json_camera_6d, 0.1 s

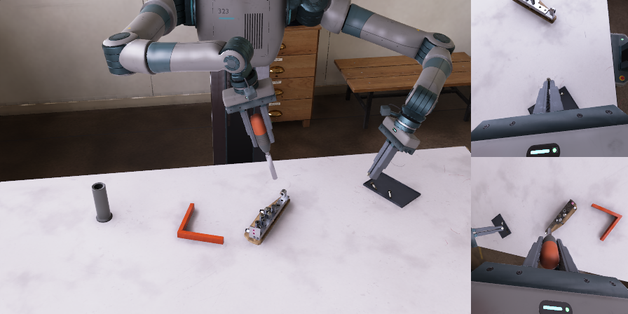R 74 -48 1426, 28 76 58, -96 25 13, 35. L 415 50 1593, -41 81 42, -27 -55 79, 4. Base. Camera 1032, -1 -82 -57
{"right": {"position": [0.074, -0.048, 1.426], "rotation": [0.046, 0.595, -0.802, -0.960, 0.250, 0.130], "gripper": 0.035}, "left": {"position": [0.415, 0.050, 1.593], "rotation": [-0.869, -0.209, -0.449, -0.275, -0.552, 0.787], "gripper": 0.004}, "base": [0.000, 0.000, 0.000]}

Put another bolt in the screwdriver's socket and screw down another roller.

{"right": {"position": [0.074, -0.047, 1.427], "rotation": [0.046, 0.595, -0.802, -0.959, 0.250, 0.130], "gripper": 0.025}, "left": {"position": [0.349, 0.058, 1.569], "rotation": [-0.757, -0.426, -0.495, -0.210, -0.559, 0.802], "gripper": 0.000}, "base": [0.000, 0.000, 0.000]}
